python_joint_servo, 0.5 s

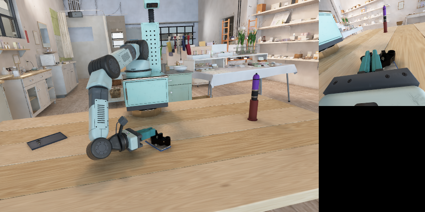R joints 29 94 15 55 32 106 29, 427 -37 59, -45 89 -4, 89 45 0, 8. Camera 1149 -133 392, -94 18 -29, 20 98 -6
arm.servo_j([0.504, 1.644, 0.269, 0.957, 0.566, 1.851, 0.507])
arm.gripper.move(0.008)

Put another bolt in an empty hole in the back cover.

arm.servo_j([0.503, 1.651, 0.269, 0.951, 0.566, 1.850, 0.506])
arm.gripper.move(0.005)
